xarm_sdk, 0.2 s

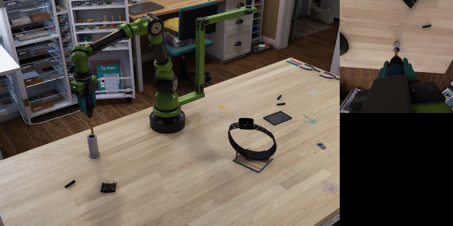R 22 -385 1000, 0 0 -100, 27 -96 0, 38. Camera 1307 -844 1757, -72 47 -52, 56 83 -3
arm.set_servo_cartesian([22.3, -385.4, 1000.3, -180.0, -0.3, 15.8])
arm.set_gripper_position(341)

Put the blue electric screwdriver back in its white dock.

arm.set_servo_cartesian([17.5, -389.3, 981.3, -180.0, -0.3, 15.0])
arm.set_gripper_position(251)
